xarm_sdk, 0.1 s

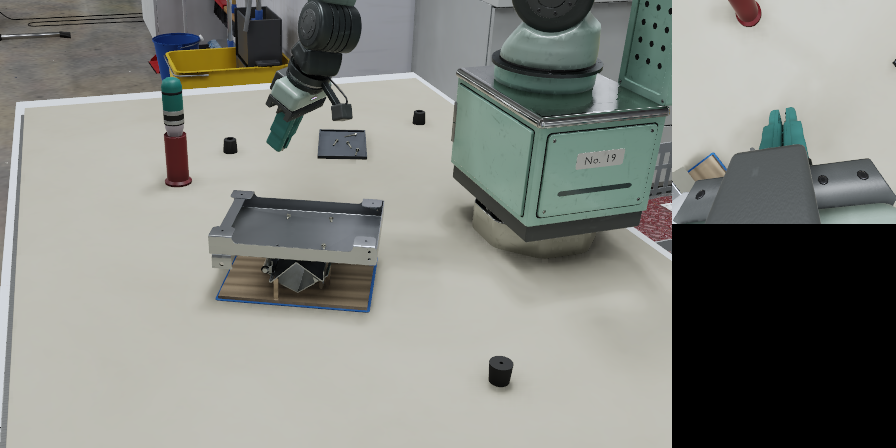R 368 -211 113, 27 -36 -90, -79 -62 1, 6. Camera 674 1009 591, -28 -85 -45, -95 31 2
arm.set_servo_cartesian([368.2, -211.4, 113.5, 179.3, -26.4, -51.7])
arm.set_gripper_position(55)

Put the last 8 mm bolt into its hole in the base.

arm.set_servo_cartesian([374.6, -187.3, 116.7, 179.5, -23.3, -43.0])
arm.set_gripper_position(1)
